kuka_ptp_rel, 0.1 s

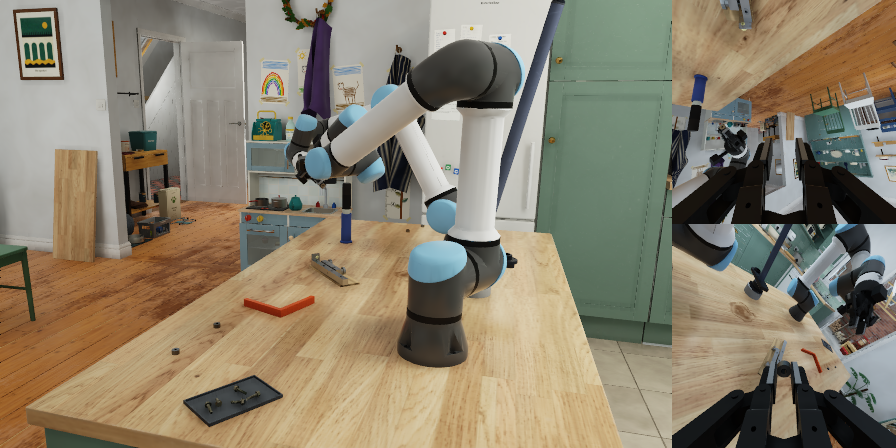R joints -17 32 74 37 59 -33, 556 -301 249, -63 71 -31, 40 64 66, 15. L joints 28 -1 123 177 81 -12, 490 1 324, 65 -51 -57, 66 75 8, 26. Camera -59 1540 522, 28 -94 -21, -96 -29 1

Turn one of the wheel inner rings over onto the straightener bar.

R: PTP_REL {A1 1.74, A2 0.72, A3 -0.65, A4 -3.38, A5 -2.07, A6 0.89}
R: GRIP(0.0)
L: PTP_REL {A1 0.30, A2 2.97, A3 1.39, A4 9.08, A5 -1.65, A6 -2.87}
